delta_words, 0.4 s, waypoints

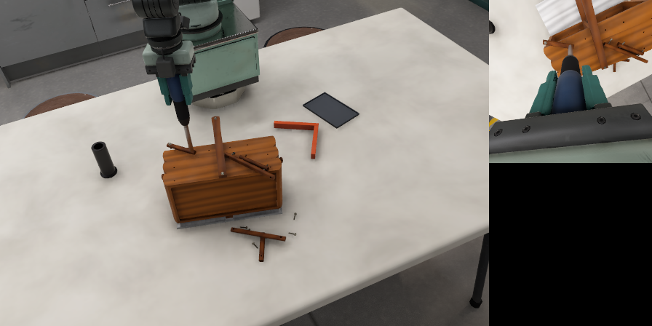R -190 602 819, 2 100 -4, 100 -2 -9, 34. Camera 920, -5 70 71, 100 8 0

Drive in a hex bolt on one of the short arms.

R left 4 up 1 near 1 tipright 1 close 34
